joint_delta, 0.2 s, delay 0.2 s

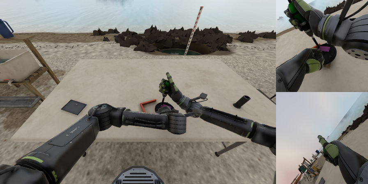R joints 51 58 -79 104 54 34 98, 486 -103 252, -2 98 21, 98 -2 21, 0, tips 68 94 80, 22 47 83, 5 36 71, -12 35 70, -28 43 74. L joints 62 -9 -88 96 22 -102 115, 389 -173 83, 7 -25 -97, -97 -26 0, 0, tips 32 -78 94, 28 -110 121, 6 -40 64, -10 -38 59, -22 -37 55. Torso joints 381. Base. Head 0 45. Camera 104 -3 592, 71 0 -71, 0 -100 0

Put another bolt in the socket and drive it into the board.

R502501501503501495499500t496502500i500500499m500501497r500501497l500500498 Lt500500500i500500500m500500500r500500500l500500500 B500500500
